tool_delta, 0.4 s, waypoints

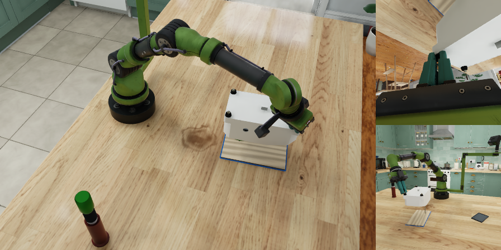R 297 689 625, 39 85 34, -65 -1 76, 8. Camera 904, 0 74 67, 100 0 0

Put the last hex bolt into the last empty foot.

R500500500500500500515
